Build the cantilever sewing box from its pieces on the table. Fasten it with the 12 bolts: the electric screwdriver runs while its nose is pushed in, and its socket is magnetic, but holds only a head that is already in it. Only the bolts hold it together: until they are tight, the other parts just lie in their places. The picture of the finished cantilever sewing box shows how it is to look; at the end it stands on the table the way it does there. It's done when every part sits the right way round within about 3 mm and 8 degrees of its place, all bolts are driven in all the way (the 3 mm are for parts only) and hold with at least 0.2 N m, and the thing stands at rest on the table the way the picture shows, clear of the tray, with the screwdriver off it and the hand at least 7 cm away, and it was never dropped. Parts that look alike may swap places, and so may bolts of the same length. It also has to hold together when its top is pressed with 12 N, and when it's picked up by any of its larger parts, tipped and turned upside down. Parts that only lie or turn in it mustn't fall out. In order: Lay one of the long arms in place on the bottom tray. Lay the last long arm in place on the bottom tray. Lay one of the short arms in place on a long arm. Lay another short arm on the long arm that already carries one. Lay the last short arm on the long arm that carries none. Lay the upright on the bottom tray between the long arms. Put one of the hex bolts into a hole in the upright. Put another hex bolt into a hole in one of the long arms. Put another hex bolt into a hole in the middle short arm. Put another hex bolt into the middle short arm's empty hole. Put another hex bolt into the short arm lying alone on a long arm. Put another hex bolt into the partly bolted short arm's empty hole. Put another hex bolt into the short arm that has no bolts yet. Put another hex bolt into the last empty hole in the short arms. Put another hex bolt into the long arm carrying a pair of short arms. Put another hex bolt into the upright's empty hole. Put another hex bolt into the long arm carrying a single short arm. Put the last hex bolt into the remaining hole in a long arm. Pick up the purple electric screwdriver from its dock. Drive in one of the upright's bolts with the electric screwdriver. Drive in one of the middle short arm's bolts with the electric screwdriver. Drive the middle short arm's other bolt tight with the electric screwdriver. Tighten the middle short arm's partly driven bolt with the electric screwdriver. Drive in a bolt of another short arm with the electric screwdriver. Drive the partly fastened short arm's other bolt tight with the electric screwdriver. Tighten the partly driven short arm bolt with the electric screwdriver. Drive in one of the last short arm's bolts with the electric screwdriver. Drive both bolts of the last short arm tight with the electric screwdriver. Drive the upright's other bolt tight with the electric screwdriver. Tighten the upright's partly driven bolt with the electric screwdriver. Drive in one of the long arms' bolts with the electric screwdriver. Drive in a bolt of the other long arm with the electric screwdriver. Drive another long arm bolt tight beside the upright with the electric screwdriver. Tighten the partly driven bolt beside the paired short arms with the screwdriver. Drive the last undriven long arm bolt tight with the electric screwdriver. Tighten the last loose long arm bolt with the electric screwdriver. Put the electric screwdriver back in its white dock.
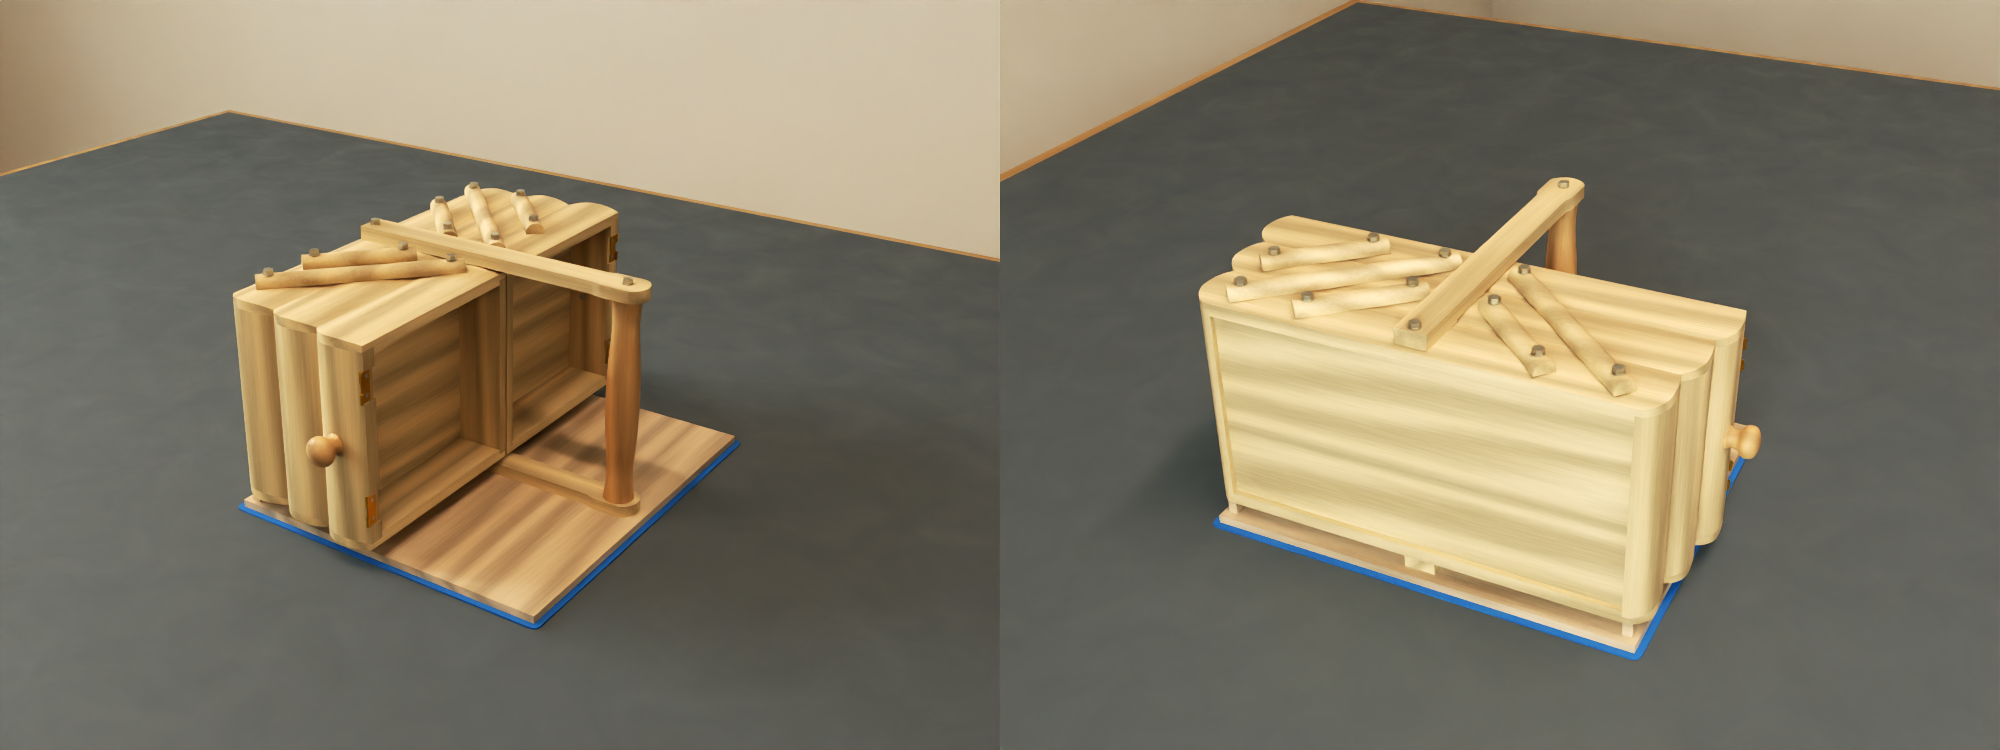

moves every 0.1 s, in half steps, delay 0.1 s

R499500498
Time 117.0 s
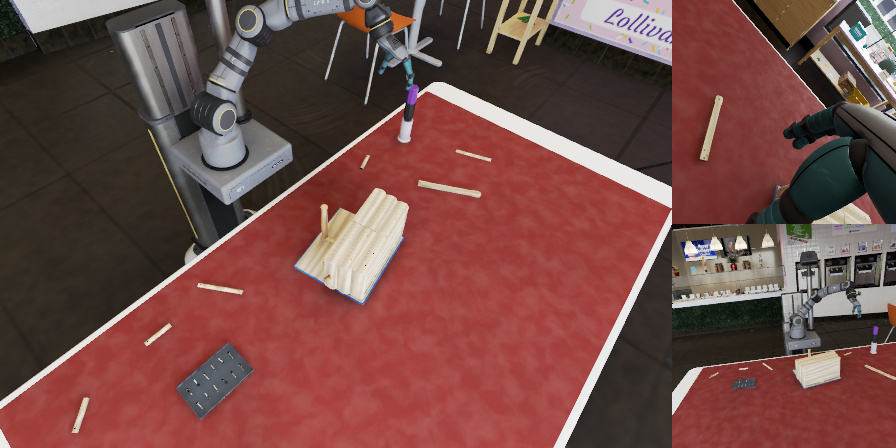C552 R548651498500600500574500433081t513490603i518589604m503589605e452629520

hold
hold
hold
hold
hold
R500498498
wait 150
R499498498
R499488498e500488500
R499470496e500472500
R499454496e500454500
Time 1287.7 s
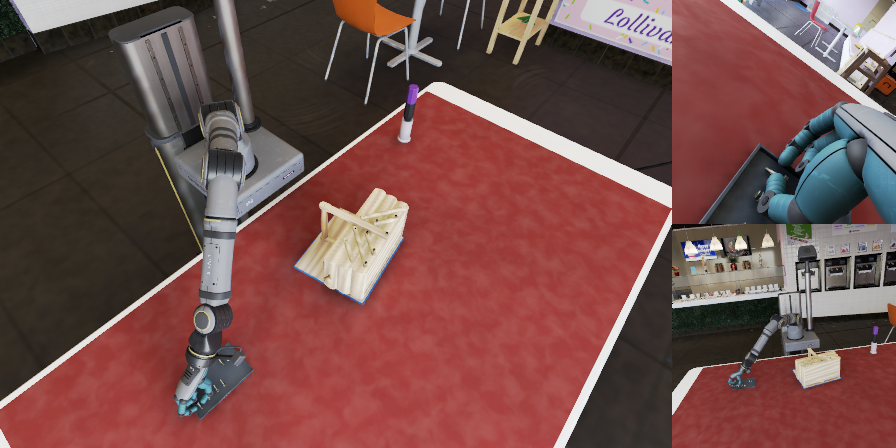C552 R433735306510596473434486426003t515528591i515551592m506536562e446651405

hold
hold
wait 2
R500502498498500500500
R500504498
R500506500
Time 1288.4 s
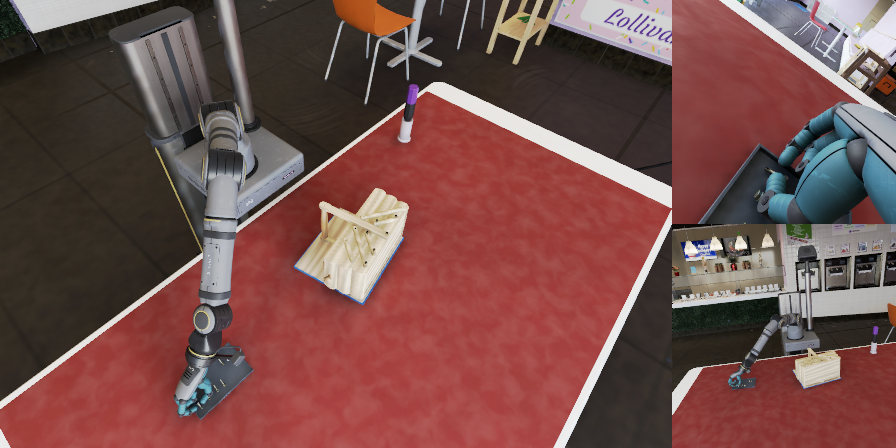C552 R433735306510596473434486426003t515528590i515551592m506536562e446651405

R501506502
R505508505
R507506506t499498501
R509506506t499497501
R509504506
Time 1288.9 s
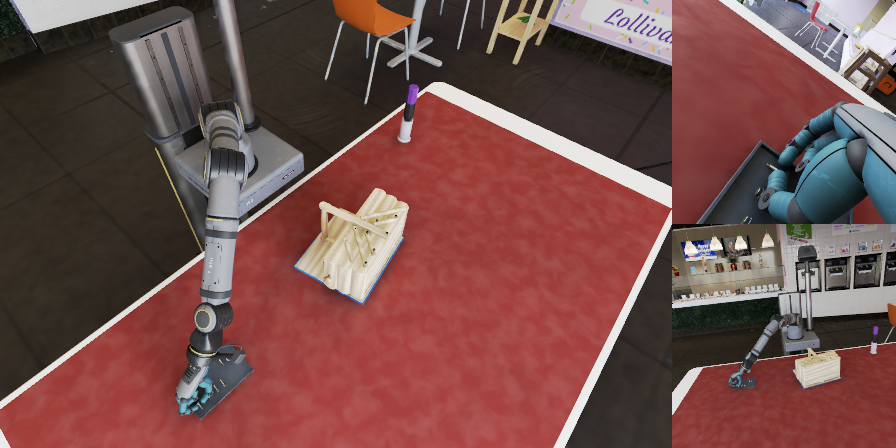C552 R433735307511596472434486426001t515530589i515551592m506536562e447651405

R508504508t499496502
R507504506500500500500t499496502
Ri500499500
Rt500499501i500499499
Rt500501500i500497498m500500499
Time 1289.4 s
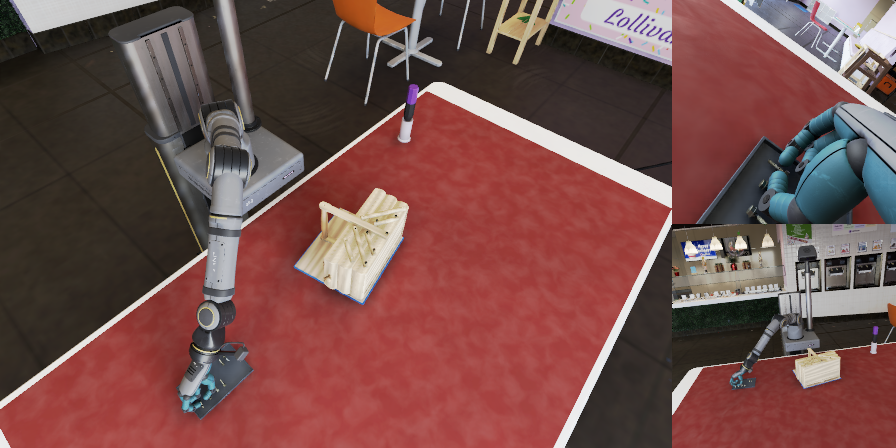C552 R434735308511596472434486426001t515529589i515551592m506536562e449650406

Rt500502500m500500497
hold
Ri500499500m500500497
Ri500499500m500500497
hold
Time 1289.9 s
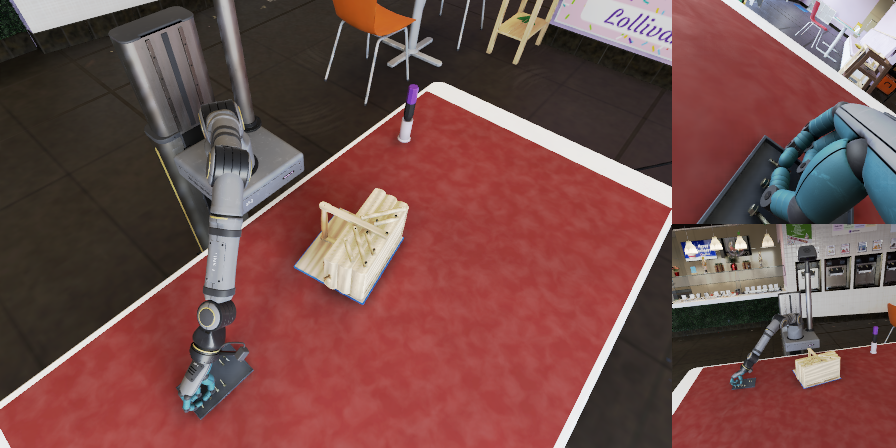C552 R435735308511596473434486426000t515532588i516548590m506537558e449650406

Rt500500501i500499500m500500498
hold
Ri500499500
Rt500500501i500499500
Ri500499500
Rt500500501i500499500
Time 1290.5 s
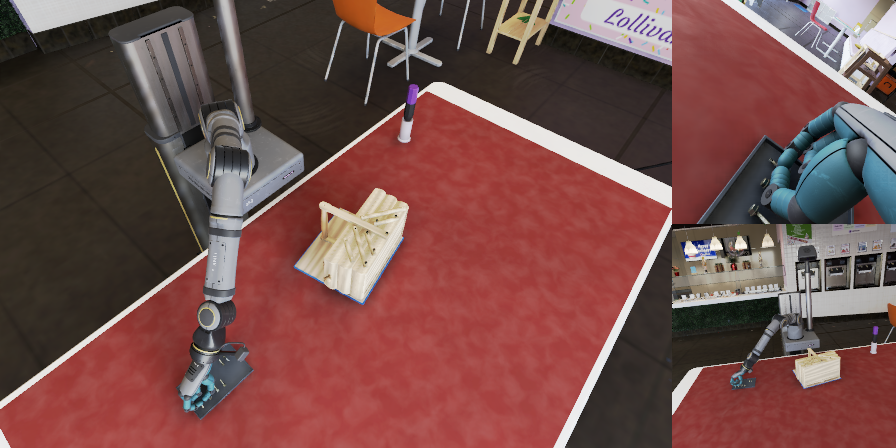C552 R435735308511596472434486426000t515533588i516547590m506537556e449650406

R500504500t500500501i500499500
hold
Rt500500501i500499500
R500506498
hold
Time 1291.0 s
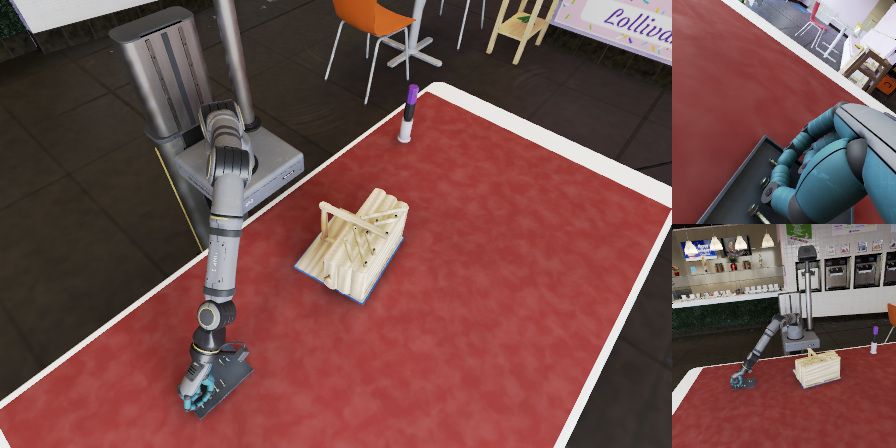C552 R435735308511596472435486426000t515534588i516546590m506537556e449650406

hold
Ri500499500
hold
hold
R500504500t500500501
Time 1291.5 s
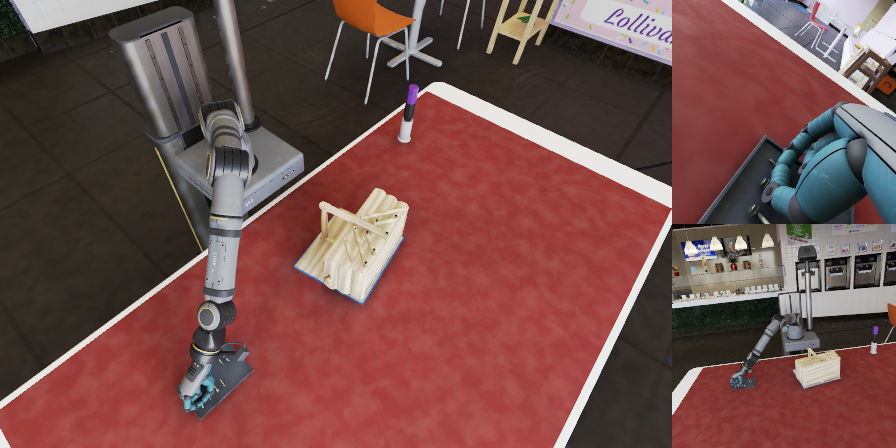C552 R435735308511595472434486426000t515535588i516545590m506537556e449650406

hold
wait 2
Ri500499500
hold
hold
Re543526508
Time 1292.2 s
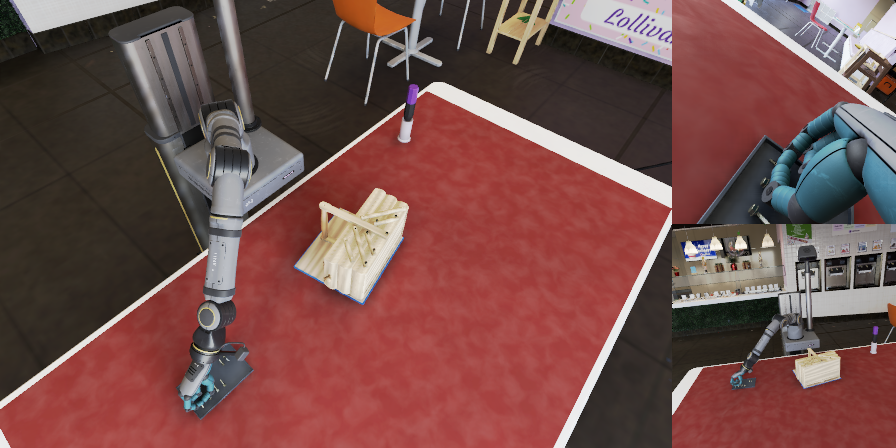C552 R435735308511595472435486426000t516535589i516545590m506537556e449650406

hold
R502498499
R503486497
R500474500
R502468500t499500500i500499500m500500501
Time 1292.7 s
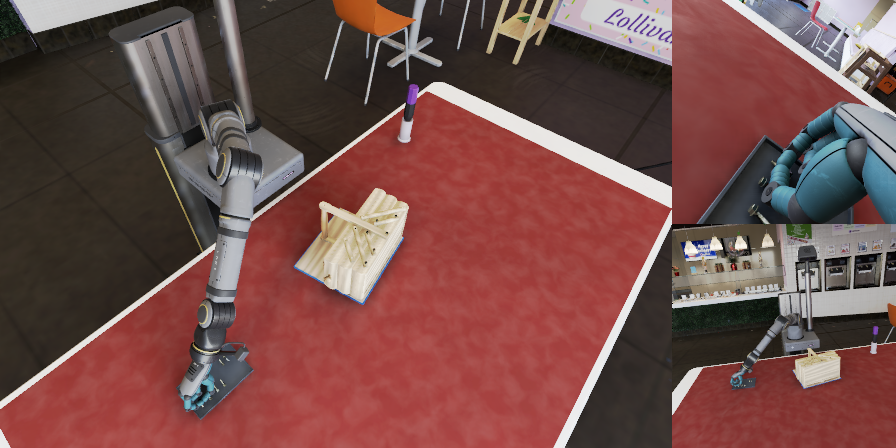C552 R435735308511596473434486426000t516535589i516545591m506537556e454653407

R502474500
hold
R500494498
hold
Rm500500501
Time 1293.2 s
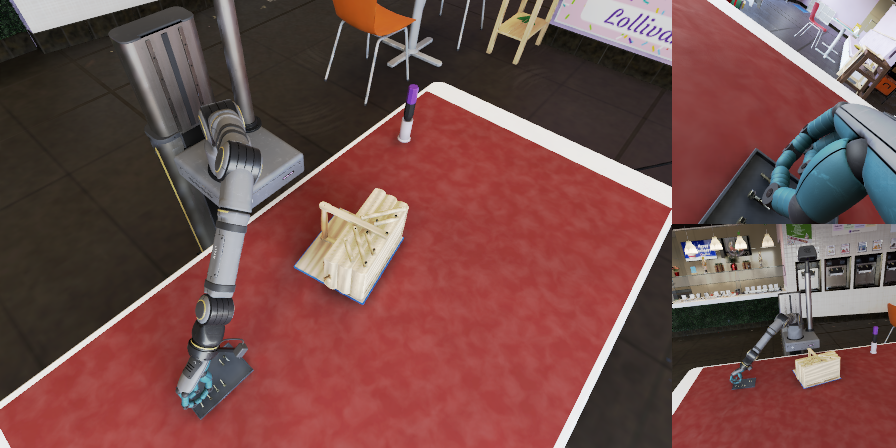C552 R435730308511596473434486426000t515534589i516545591m506537557e454649408

hold
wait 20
R500490502
R501472504
R510450511501496502500
R522430520505490505500
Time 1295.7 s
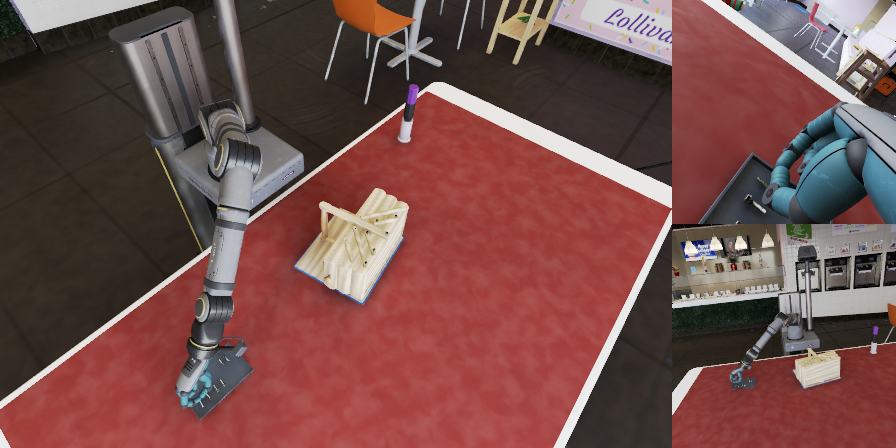C552 R435727308511596472434486426000t515534589i516545591m506536558e454648409

R536418531508482508500
R549414545512476511500
R563418554513472513500
R574428563513472515500
R578436568513472515500
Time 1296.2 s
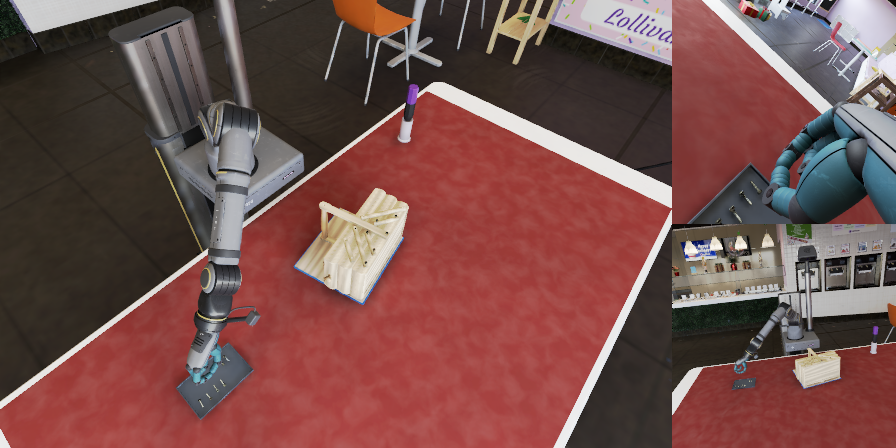C552 R445710317507598480448487415000t515534589i516545591m506536558e455632417

R580444570512472517500
R580448570512472517500
R582456571510472517500
R583462573510472517500
R584468578508472518500
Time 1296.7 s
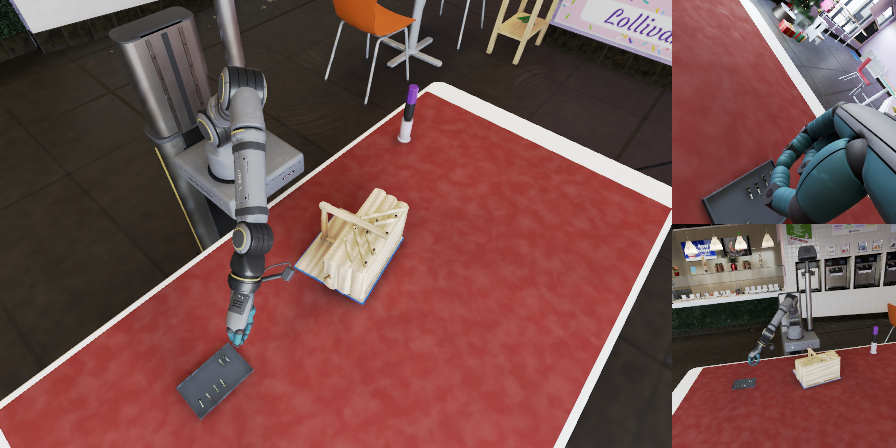C552 R462698333497599489470488405000t515534589i516545591m506536558e458619431

R586470580508472518500
R584472579506472518500
R582474579506472518500
R580478579506474518500
R580480579504474517500
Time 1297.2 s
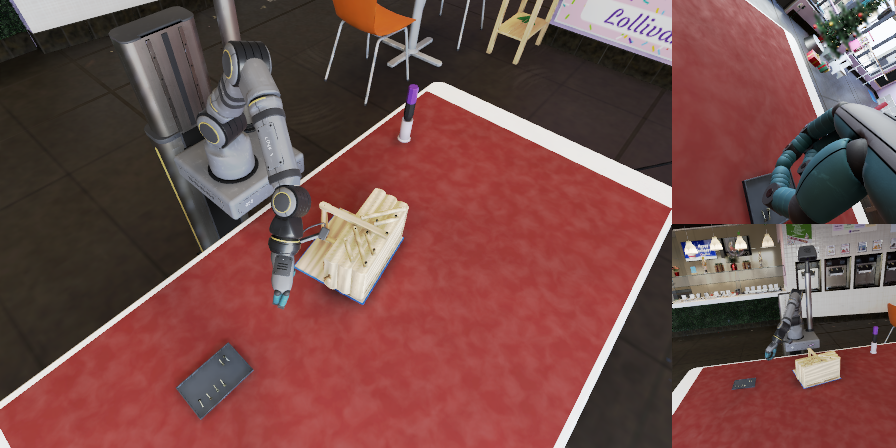C552 R481691351485599491493490401000t515534589i516545591m506536558e460612445

R581480575504474517500
R579482574502474519500
R579484572502474519500
R579488574502474519500
R584488579502472519500
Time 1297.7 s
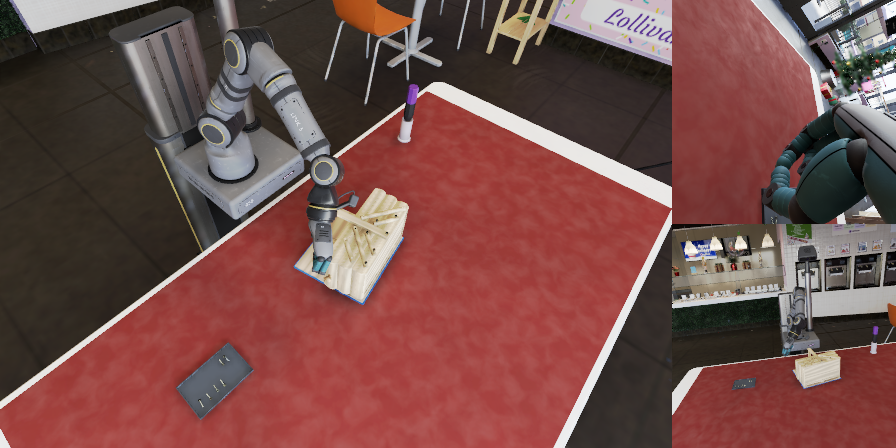C552 R499687368473596488515492401000t515534589i516545591m506536558e460609454

R588490587499470520500
R591490592497470522500
R593492592497468522500
R594496590495468521500
R596498591495468521500
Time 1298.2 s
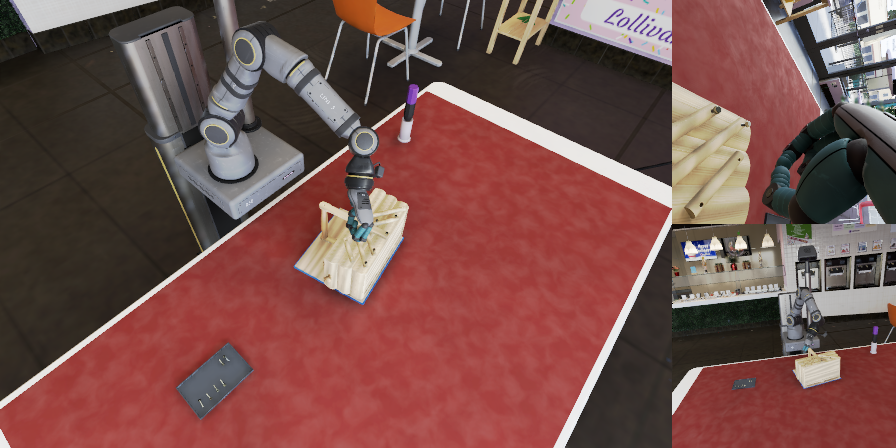C552 R519684388462590479538495408000t515534589i516545591m506536558e463610460

R596502589493468521500
R594506588493466521500
R592512590491464520500
R584516586489466520500
R575522573490468518500
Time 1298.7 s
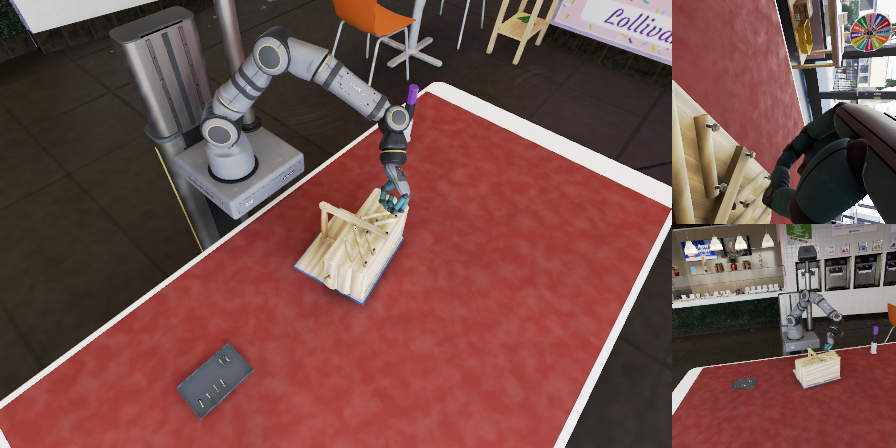C552 R540685408455581463562498421000t515534589i516545591m506536558e472616466

R559524555490472514500
R539528536494480509500
R520524521495488505500
R508514508
hold
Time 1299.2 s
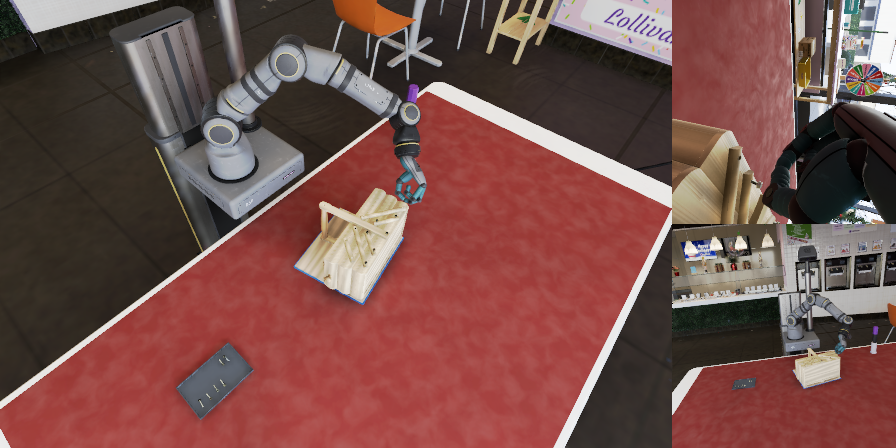C552 R551691419455574450574500433000t515534589i516545591m506536558e480623470

hold
hold
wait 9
R499500498495500505500
R499500498489500510500
R500500500484500515500
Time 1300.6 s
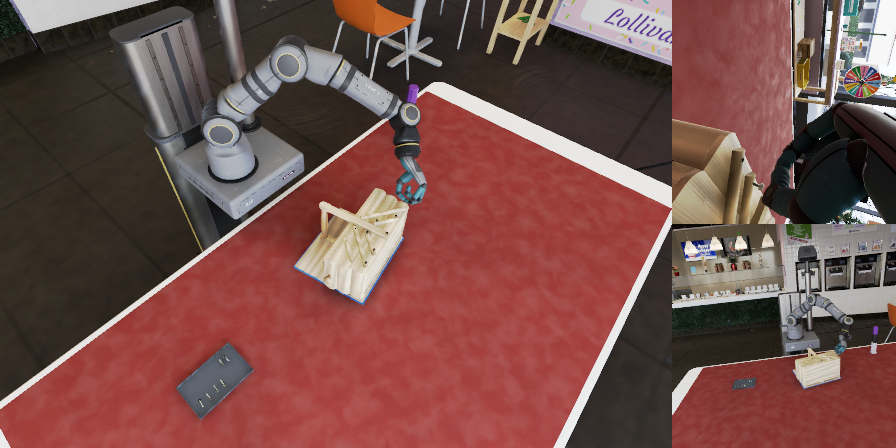C552 R551691418454572449574500433000t515534589i516545591m506536558e480624471

R500498500484500517500
R500498500484500515500
R500500500484500515500
R500500500484500515500
R500498500484500515500
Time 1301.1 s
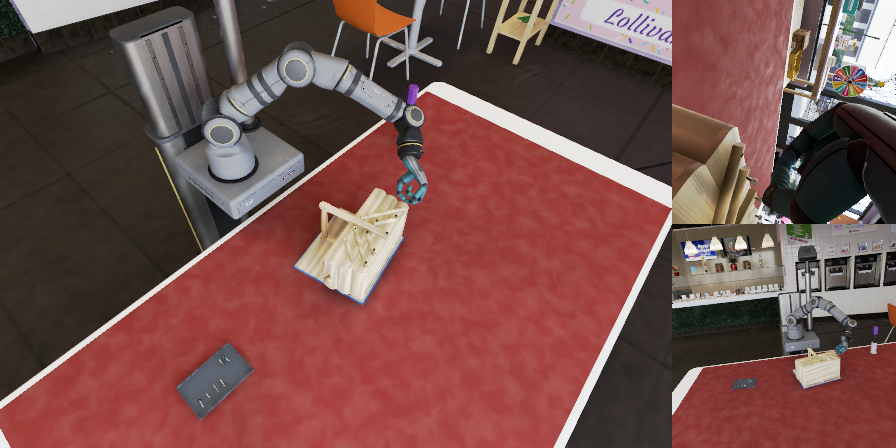C552 R551691419446559440574500433000t515534589i516545591m506536558e484628473

R499500498484500515500
R499498498482500514500
R499500498482500516500
R500500500484500515500
R500500500484500515500
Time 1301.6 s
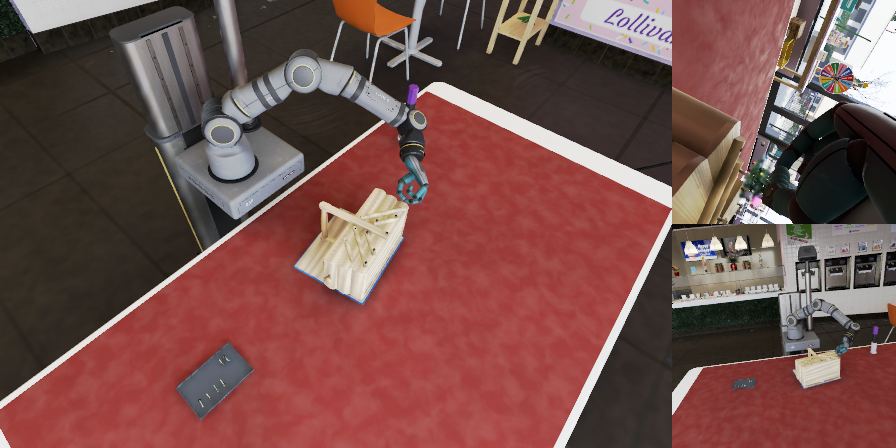C552 R551690418440544434574500433000t515534589i516545591m506536558e487634475

R498498500487500513500
hold
R499498498495500503500
hold
hold
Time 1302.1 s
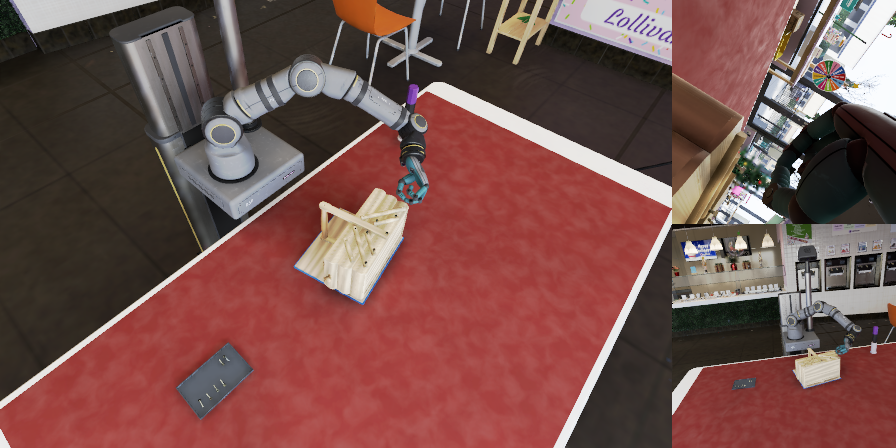C552 R551690418437535431574500433000t515534589i516545591m506536558e489638477

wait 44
R497498497
R488486489505506497500
R476474478508512494500
R458468461513522487500
R439470444519530480500
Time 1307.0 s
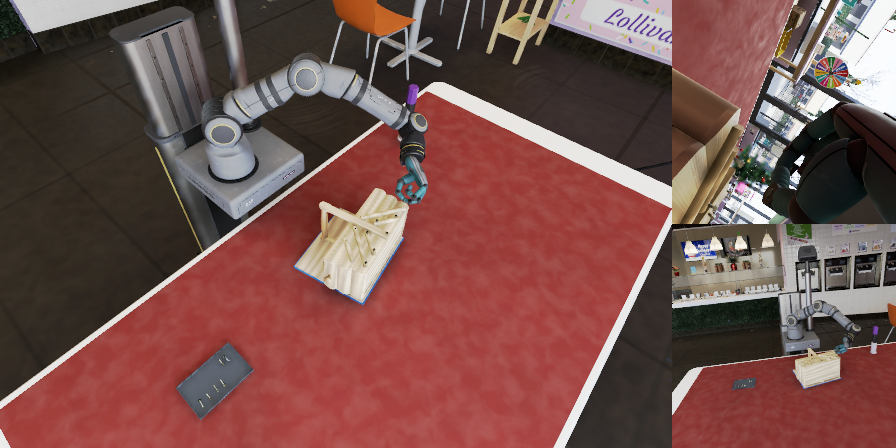C552 R549688417435537433572500431000t515534589i516545591m506536558e488636476

R419474427522538476500t500499500i500501500m500500501
R405480416521540472500t500498501i500502501m500500502
R399488412519540472500t500497501i500503501
R397492414517540471500t500497501m499500504
R397496416515540471500
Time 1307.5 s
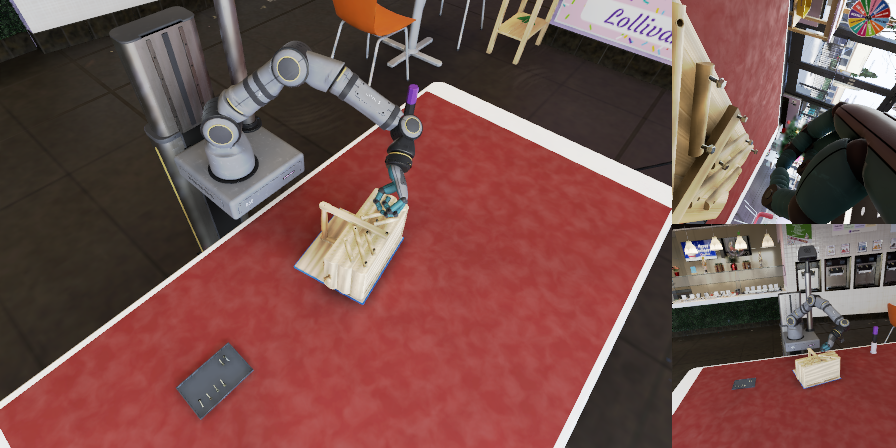C552 R531683402430558459551500414000t515533590i516547592m506536559e481624467

R395498415513538470500
R394502411511536470500
R396508410509536469500
R397510408507536469500
R396512410505536468500
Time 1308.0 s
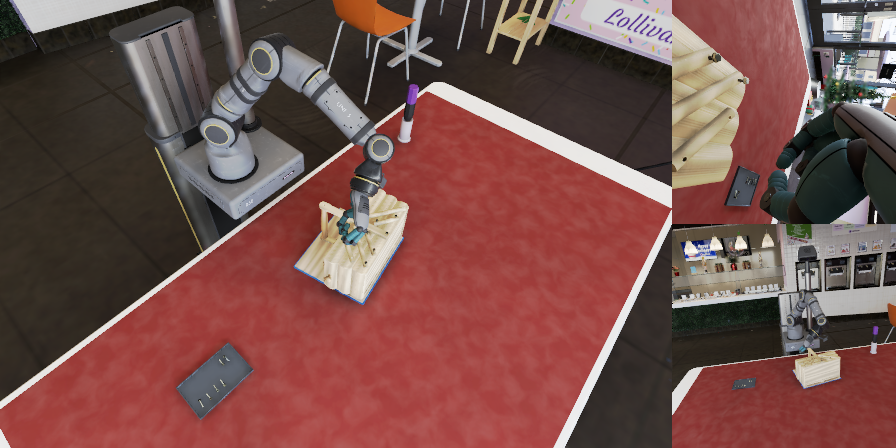C552 R508684384437577486524501403000t515531591i516548592m505536562e471615458

R394512411505536468500
R393514413503536470500
R393514415501536469500
R394518419497534469500
R393522421495534468500
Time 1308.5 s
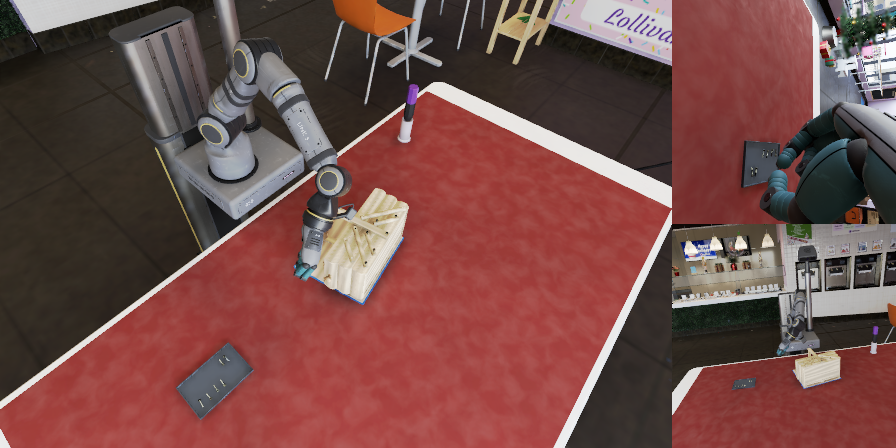C552 R485688364456590504495502400000t515531591i516548592m505536562e464613449

R393526421495534470500
R396530420493536470500
R398536420490536471500
R401542423488534471500
R401544425488534472500
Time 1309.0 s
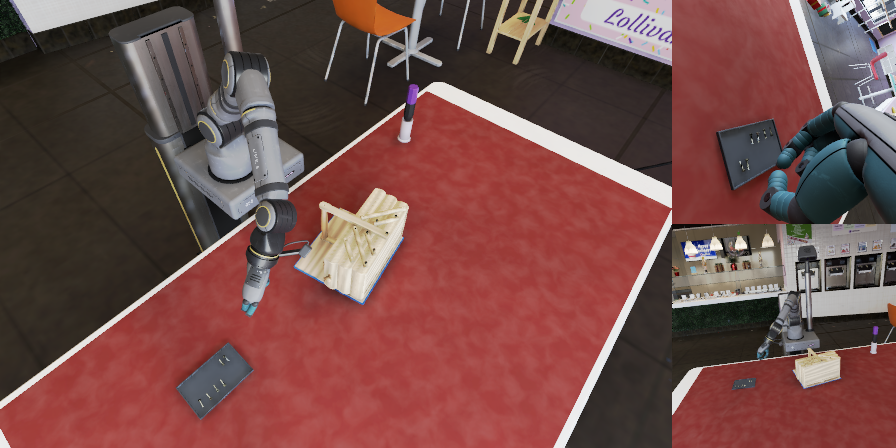C552 R462695347481598509468503405000t515531591i516548592m505536562e459615437

R403546426486534472500
R403548426484536474500
R404556426482536473500
R406564430481536475500
R414578437481534477500
